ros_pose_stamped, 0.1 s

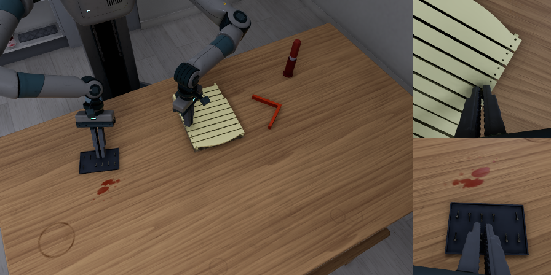R 586 -224 33, 45 -21 -87, -42 -91 0, 8. L 612 130 52, 0 0 -100, 51 -86 0, 6. Base. Camera 1363 -198 1133, -50 27 -82, 46 89 2
right_pose: {position: {x: 0.5859, y: -0.2243, z: 0.0325}, orientation: {x: 0.943, y: -0.210, z: 0.253, w: 0.054}}
right_gripper: {position: 0.0076}
left_pose: {position: {x: 0.6119, y: 0.1299, z: 0.0524}, orientation: {x: -0.965, y: -0.264, z: 0.001, w: 0.001}}
left_gripper: {position: 0.0062}
base: {forward: 0.0000, left: 0.0000, turn_left: 0.000}

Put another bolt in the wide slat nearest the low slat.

right_pose: {position: {x: 0.5859, y: -0.2241, z: 0.0326}, orientation: {x: 0.943, y: -0.210, z: 0.253, w: 0.054}}
right_gripper: {position: 0.0088}
left_pose: {position: {x: 0.6115, y: 0.1292, z: 0.0504}, orientation: {x: -0.965, y: -0.263, z: 0.001, w: 0.001}}
left_gripper: {position: 0.0035}
